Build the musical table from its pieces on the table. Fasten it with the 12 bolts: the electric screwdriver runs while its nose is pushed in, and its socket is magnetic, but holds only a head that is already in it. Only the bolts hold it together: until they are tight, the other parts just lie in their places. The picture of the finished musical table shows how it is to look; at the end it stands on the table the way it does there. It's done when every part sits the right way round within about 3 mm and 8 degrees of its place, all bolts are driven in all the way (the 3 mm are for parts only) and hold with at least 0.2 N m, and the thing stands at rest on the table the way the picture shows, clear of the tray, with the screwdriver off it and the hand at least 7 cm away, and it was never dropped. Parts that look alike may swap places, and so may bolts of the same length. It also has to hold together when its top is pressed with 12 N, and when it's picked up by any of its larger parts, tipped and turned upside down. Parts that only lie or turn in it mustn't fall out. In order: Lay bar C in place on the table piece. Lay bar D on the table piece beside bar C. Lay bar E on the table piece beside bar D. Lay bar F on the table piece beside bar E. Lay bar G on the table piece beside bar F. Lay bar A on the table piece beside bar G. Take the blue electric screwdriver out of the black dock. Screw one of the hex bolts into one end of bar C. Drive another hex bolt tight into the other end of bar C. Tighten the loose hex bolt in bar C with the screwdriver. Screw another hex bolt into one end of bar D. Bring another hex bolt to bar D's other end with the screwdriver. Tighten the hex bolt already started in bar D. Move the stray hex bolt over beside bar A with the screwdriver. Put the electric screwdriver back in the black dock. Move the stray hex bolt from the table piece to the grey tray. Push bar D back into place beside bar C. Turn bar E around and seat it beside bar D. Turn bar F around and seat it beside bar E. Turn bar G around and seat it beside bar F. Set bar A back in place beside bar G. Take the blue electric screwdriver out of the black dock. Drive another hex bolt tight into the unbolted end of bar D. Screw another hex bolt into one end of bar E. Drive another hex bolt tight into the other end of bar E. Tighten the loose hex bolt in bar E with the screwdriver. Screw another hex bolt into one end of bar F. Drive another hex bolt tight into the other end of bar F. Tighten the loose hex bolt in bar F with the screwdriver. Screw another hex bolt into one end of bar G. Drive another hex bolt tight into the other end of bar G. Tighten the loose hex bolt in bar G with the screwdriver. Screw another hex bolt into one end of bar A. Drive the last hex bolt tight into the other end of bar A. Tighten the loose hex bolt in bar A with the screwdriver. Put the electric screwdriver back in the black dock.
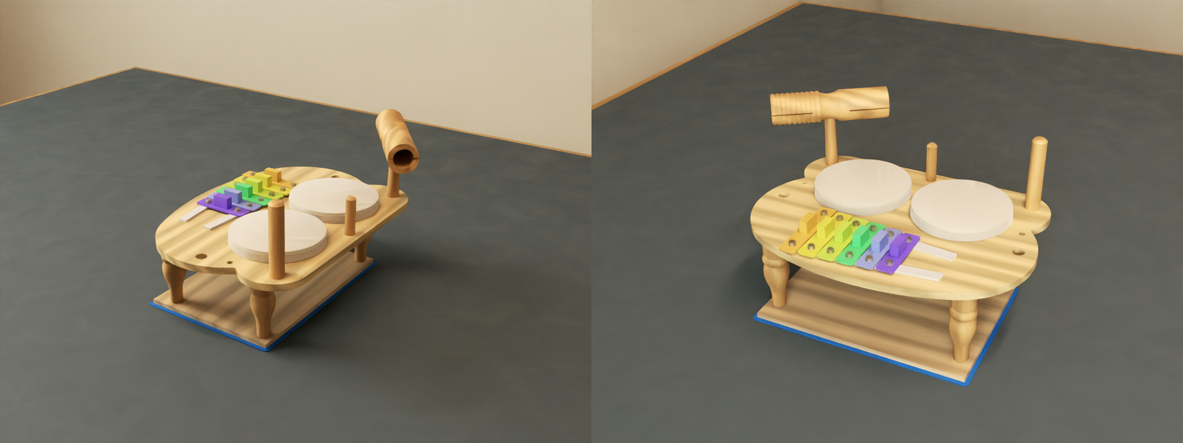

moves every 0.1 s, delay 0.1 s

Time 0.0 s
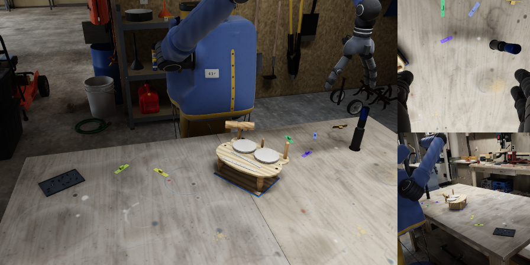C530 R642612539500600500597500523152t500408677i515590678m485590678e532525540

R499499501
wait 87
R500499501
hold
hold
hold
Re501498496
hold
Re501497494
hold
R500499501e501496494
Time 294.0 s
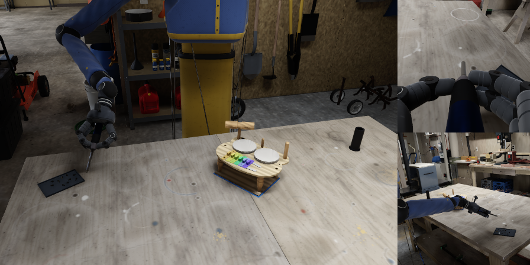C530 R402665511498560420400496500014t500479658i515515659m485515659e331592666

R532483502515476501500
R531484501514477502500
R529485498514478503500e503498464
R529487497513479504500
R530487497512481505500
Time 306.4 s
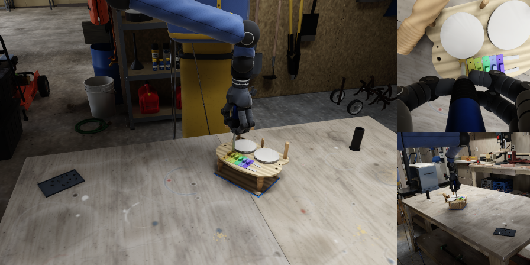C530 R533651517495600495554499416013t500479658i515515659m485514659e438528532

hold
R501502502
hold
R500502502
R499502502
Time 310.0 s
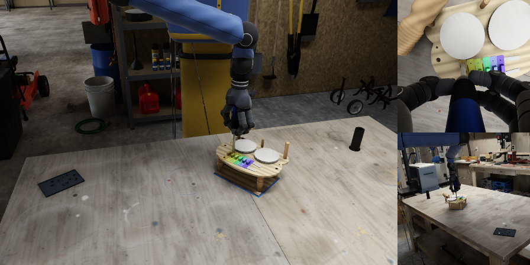C530 R533652517496600495554498416013t500479658i515515659m485514659e438526532

hold
hold
R500503502
hold
hold
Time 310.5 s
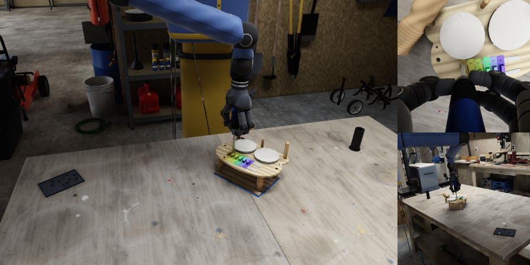C530 R533652517496600495554498416013t500479658i515515659m485514659e438526532

hold
hold
R500503501
hold
hold
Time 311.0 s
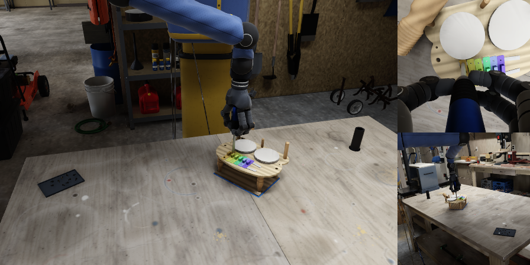C530 R533653517496600495554498416013t500479658i515515659m485514659e438526532

hold
hold
hold
hold
Re486568510
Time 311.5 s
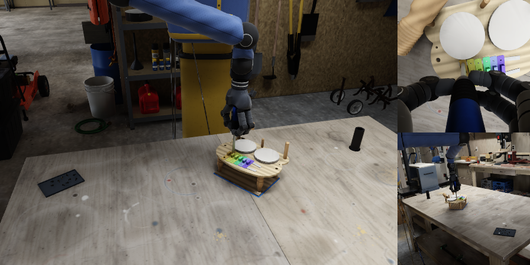C530 R533653517496600495554498416013t500479658i515515659m485514659e438526532

R501503502
R500503503e494536506
R501499504e503499499
R503498504e506489497
R503499505e506489498
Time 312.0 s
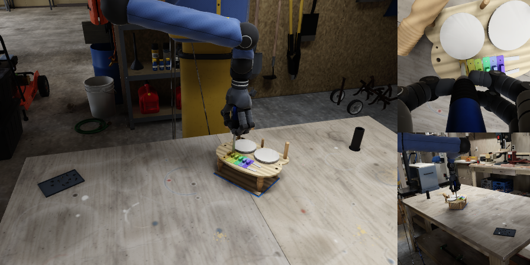C530 R533652517496600495554498416013t500479658i515515659m485514659e435540533

R502497504e504487498
R500497502e503488498
R500496501t500516491e502488498
R500495501e503487499
R501494502e503487499
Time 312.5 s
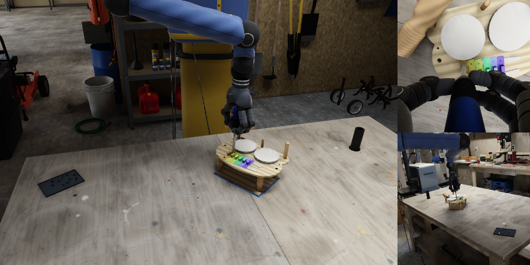C530 R533651518495600495554498416013t500479658i515515659m485514659e437531532

Re504487498
R501498502
hold
hold
R501499502
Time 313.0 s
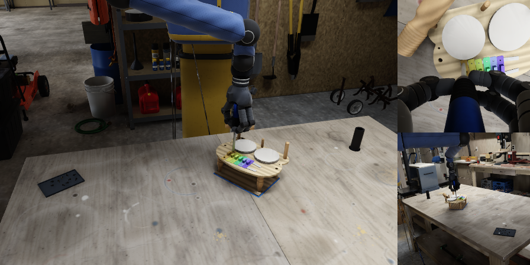C530 R533650518495600495554498416013t500479658i515515659m485514659e438527532

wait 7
Rm500489495
hold
hold
hold
hold
R501495500e501496500
R500491500e501488499
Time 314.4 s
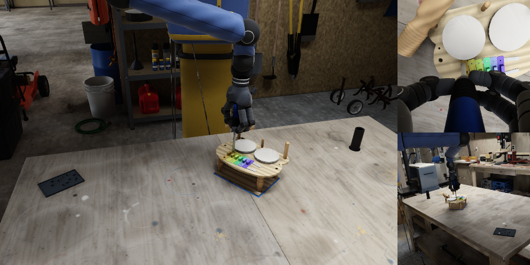C530 R533650518495600495554499416013t500479658i515515659m485514659e438528532

R497489497e498480499
R491489493501500499500e492483500
R487488485502500498500i500484490
R483494482502500498500
R483501482
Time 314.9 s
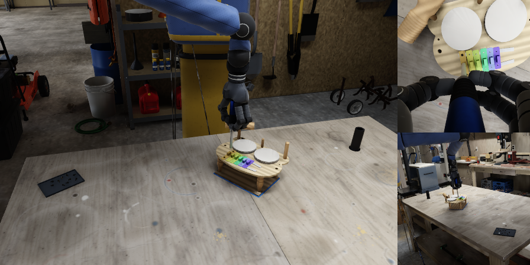C530 R528646512497600497554499416013t500479658i515515659m485514659e432520532

R485500480501500499500e487500502
R490504486501500499500
R496506496
R500504500
R501504502
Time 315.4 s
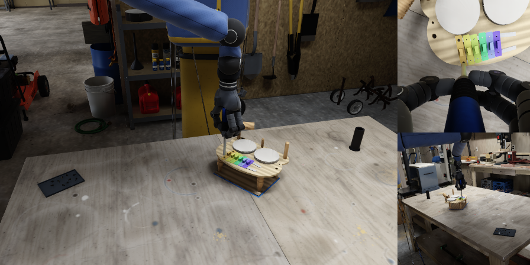C530 R523648506498600499554500416013t500479658i515515659m485514659e428521533

R501502501
hold
hold
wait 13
R501500501
R501502501
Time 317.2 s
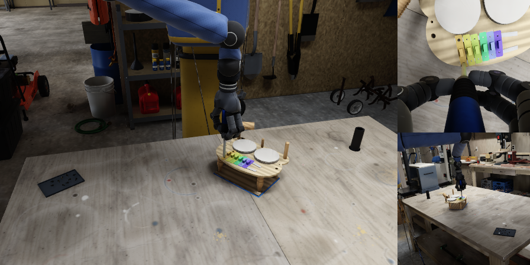C530 R523650506498600498554499416013t500479658i515515659m485514659e428522533

R501504501
R501504501m500490496
hold
hold
R501502501
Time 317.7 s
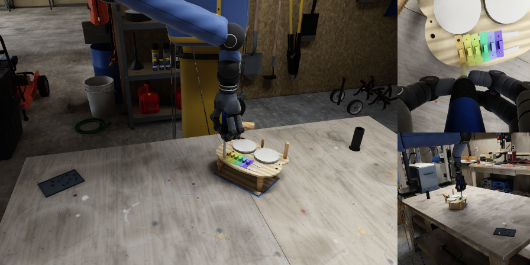C530 R523651506498600498554499416013t500479658i515515659m485514659e428523533

R501503501
hold
hold
R500502501
hold
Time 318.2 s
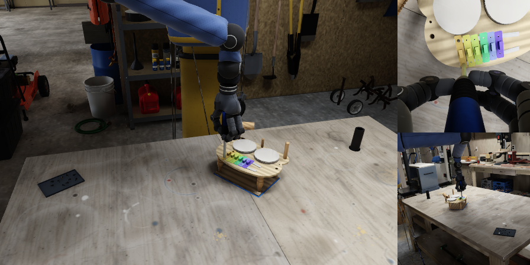C530 R523652506499600498554499416013t500479658i515515659m485514659e428523533

hold
R500502501
hold
R500503502
hold
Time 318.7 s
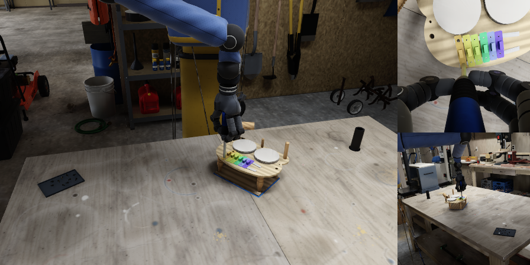C530 R523652506499600499554499416013t500479658i515515659m485514659e428524533

hold
hold
hold
hold
hold
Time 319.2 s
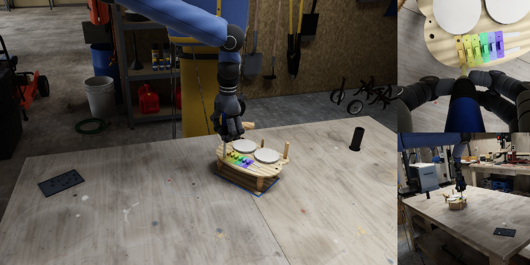C530 R523652506499600498554499416013t500479658i515515659m485514659e428524533

Re483575509
hold
hold
R499504501
hold
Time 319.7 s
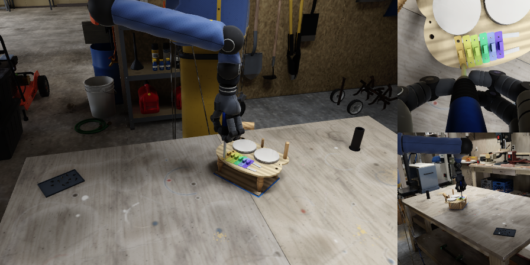C530 R523652506499600498554499416013t500479658i515515659m485515659e423542535

R500503501
hold
hold
hold
hold
hold
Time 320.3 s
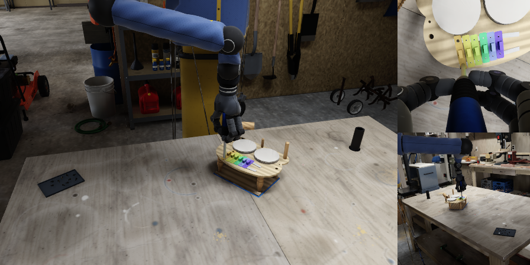C530 R523653506499600498554499416013t500479658i515515659m485514659e424542535

hold
Re499520503
R500502502
R501502503e502502500
R502499503e504490498
R502499504e504489498
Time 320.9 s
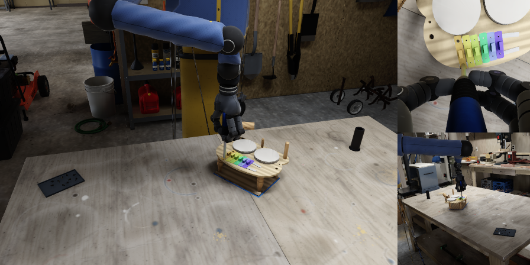C530 R523652506499600498554499416013t500479658i515515659m485514659e424544535

R502499504e503490498
R501498503e502489498
R500498502e501489498
R501497502e502488498
R501496502e502488498
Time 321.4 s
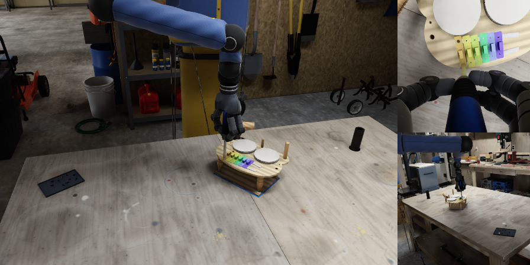C530 R523652506498600498554499416013t500479658i515515659m485515659e425538534

R501495502t500516490e503488498
R501494501e503489499
hold
hold
hold
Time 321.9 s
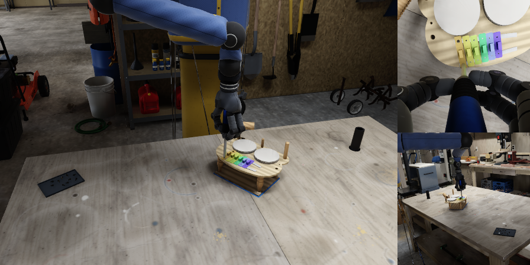C530 R523650506498600498554499416013t500479658i515516659m485515659e426532533

hold
R501498501
hold
hold
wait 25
R500492501e500491499
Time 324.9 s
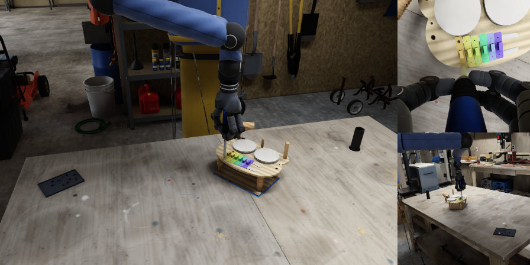C530 R523650506498600498554499416013t500479658i515516659m485515659e426533534

R498482500e500475499
R486479500500501500500e492461500
R469484500500504500500e478464504
R456494500500506500500
R451499497500507500500e457497511
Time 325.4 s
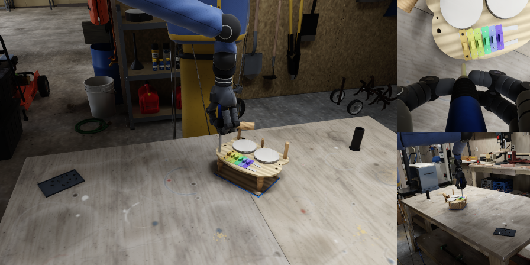C530 R514643506498600498551499414013t500479658i515515659m485515659e416517535

R448506497501508500500
R449504496500508500500e458503514
R453502496500509500500
R455503498500510501500
R452504498500510501500e463504517
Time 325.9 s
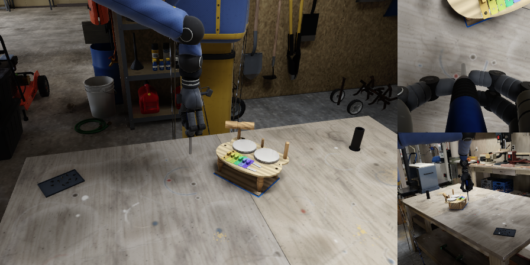C530 R486647504498600499536499407013t500479658i515515659m485515659e394519543

R449501495500510500500
R448503496500511500500
R449506498500512501500e466505520
R450504496500512501500
R452503496500512501500e470502520
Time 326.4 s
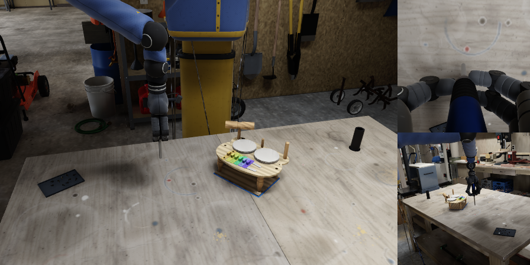C530 R460649502498600499518500402013t500479658i515515659m485515659e377520552

R451504498500512501500
R449503498500512500500
R451503499499512500500e472502522
R453506499500512501500
R453504497500512501500
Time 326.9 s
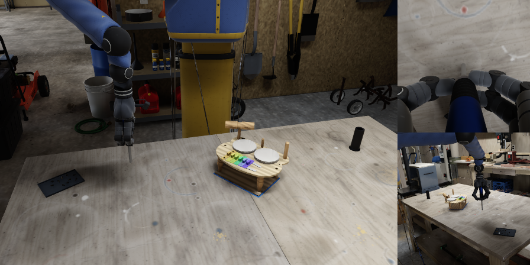C530 R432653500497600500495500400013t500479658i515515659m485515659e360521564

R451503496500512500500
R449504497500511500500
R451504499499511501500
R451503499499511501500
R451504499499510501500
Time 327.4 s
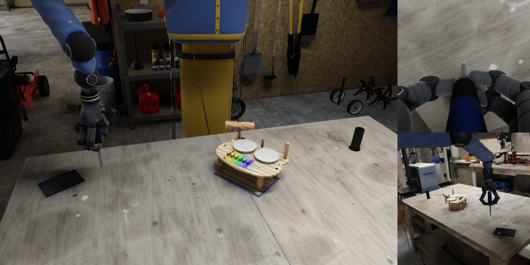C530 R405656498497600501473500404013t500479658i515515659m485515659e348524576

R450505496500510501500
R450505494500509501500e490505511
R449505494499508500500
R450505496499508500500e492505510
R455504497499507501500
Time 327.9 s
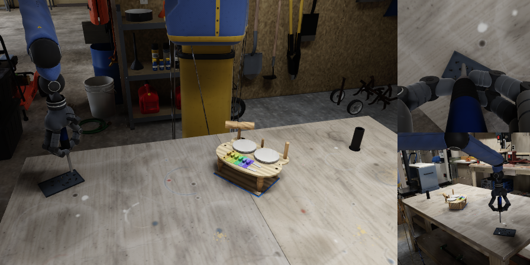C530 R376661496497600501456500410013t500479658i515515659m485515659e340527585

R461504498500505501500
R471506500500503501500
R484508500499502501500
R494508501
R499502501
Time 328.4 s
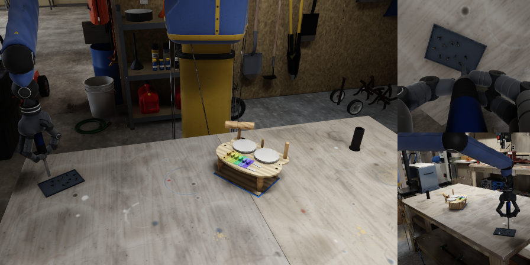C530 R357665494497600501448500414013t500479658i515515659m485515659e338529588

hold
hold
hold
hold
hold
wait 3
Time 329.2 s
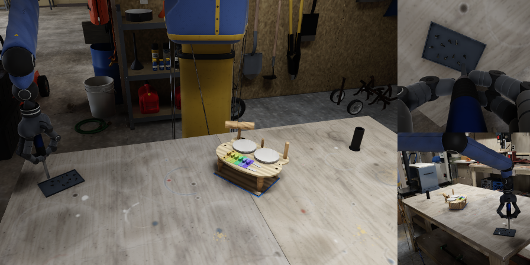C530 R357666494497600501448499414013t500479658i515515659m485515659e338530588

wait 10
R502498501
R503499499
R504500498
R505501498
R505502499
R504501499
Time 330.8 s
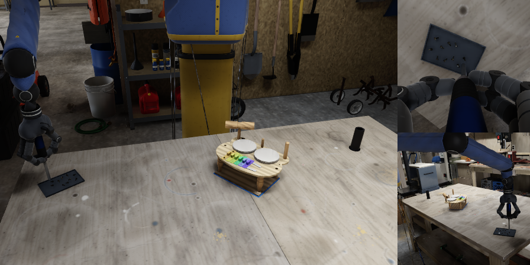C530 R358667493497600501448499414013t500479658i515515659m485515659e339531587

R504501499
R504502499
R503502499
R503501499
R503501499
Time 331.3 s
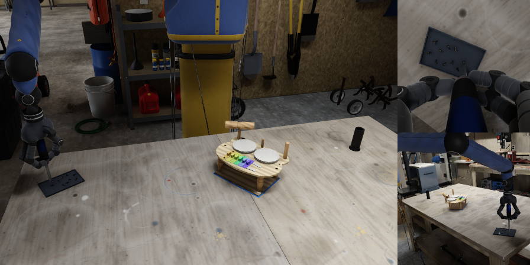C530 R359670492497600501448499414013t500479658i515515659m485515659e341532586

R502502500
R501502500
R501500501
R501499501
hold
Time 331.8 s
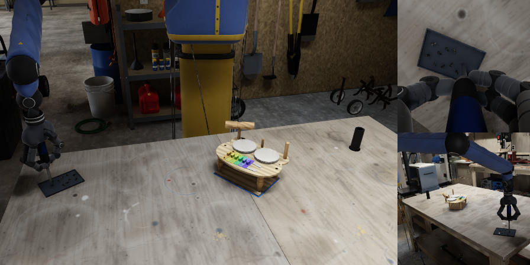C530 R360672491497600501448499414013t500479658i515515659m485515659e342534585

R501499501
R501499502
R501499502
R501499502
R501500501t500516491
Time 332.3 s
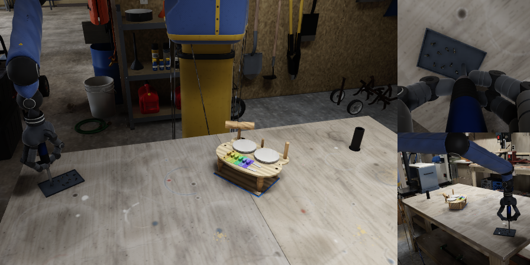C530 R360673491497600501448499414013t500479658i515515659m485515659e342534585

R501497501
hold
hold
hold
hold
hold
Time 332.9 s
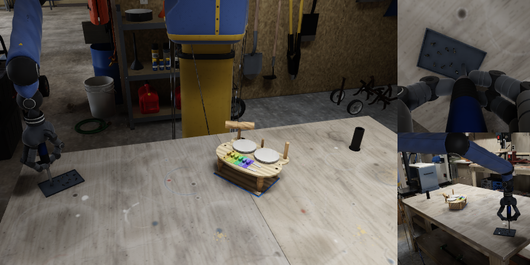C530 R360673491497600501448499414013t500479658i515515659m485515659e342534585

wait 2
R501498501
R501499501
R501499500500498500500
R501499499500496500500
R501500497500492499500
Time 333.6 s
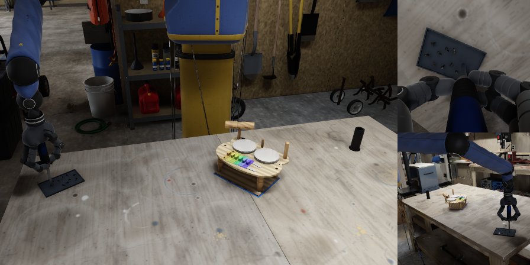C530 R360673491497600501450499413013t500479658i515515659m485515659e342534584

R502500497500487499500
R503500497500482500500
R503500497500478500500
R503499497500476499500e506497493
R502499497499475499500
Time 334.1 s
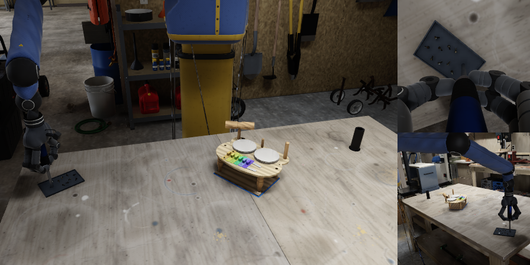C530 R360673489498600501479500402013t500479658i515515659m485515659e343533582

R501500497499475499500
R501500498499476500500
R502499497499476500500e507497492
R502499496500476500500
R502500496500476499500
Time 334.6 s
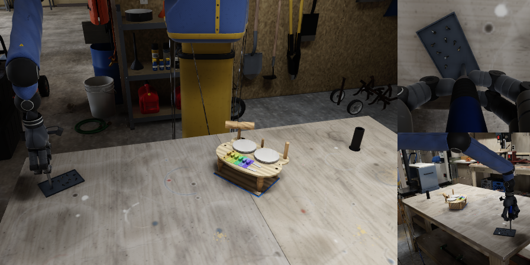C530 R360673487499600499525500403013t500479658i515515659m485515659e345530580

R502500497499475499500
R501498496499475500500e505496493
R501499497499476500500
R502499496499476500500
R502499494500477500500
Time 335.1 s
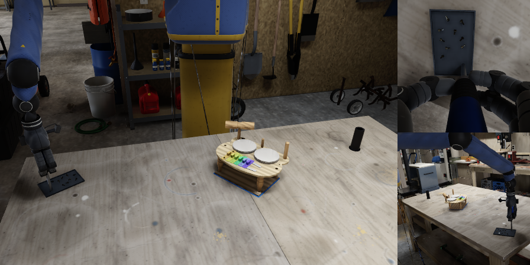C530 R361673484500600498569499428013t500479658i515515659m485514659e347526577

R502499492500484500500e509507491
R501497492
R500497494
R499497495499500500500
R498498497
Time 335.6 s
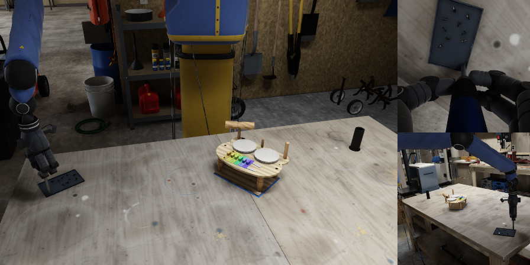C530 R361673480501600499579499438013t500479658i515515659m485515659e350527574

R498498498
R499498499
hold
hold
hold
